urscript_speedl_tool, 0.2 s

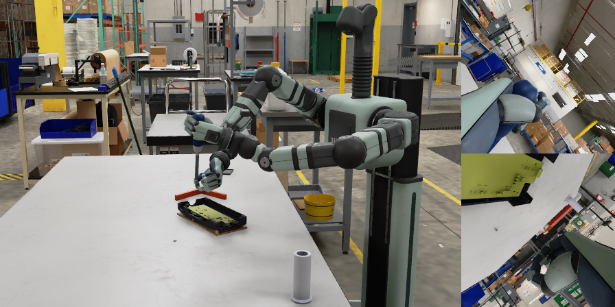R -108 452 1583, -85 25 -47, 52 26 -81, 0, tips 13 35 90, 16 42 92, 5 37 58, -8 35 52. L -129 235 1569, -71 -40 58, 60 8 80, 0, tips 30 -52 87, 17 -30 66, 5 -28 63, -7 -23 60. Base. Camera 589, 0 22 98, 100 1 0

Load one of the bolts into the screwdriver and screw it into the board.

speedl(in_tool([0.005, -0.006, -0.011, 0.00, 0.00, 0.00]), a=5) # right
rq_move(253) # right
set_thumb([0.000, 0.000, 0.000]) # right
set_index([0.000, 0.000, 0.000]) # right
set_middle([0.000, 0.000, 0.000]) # right
set_ring([0.000, 0.000, 0.000]) # right
speedl(in_tool([0.000, 0.000, 0.000, 0.00, 0.00, 0.00]), a=5) # left
rq_move(255) # left
set_thumb([0.000, 0.000, 0.000]) # left
set_index([0.000, 0.000, 0.000]) # left
set_middle([0.000, 0.000, 0.000]) # left
set_ring([0.000, 0.000, 0.000]) # left
set_base([0.000, 0.000, 0.00])
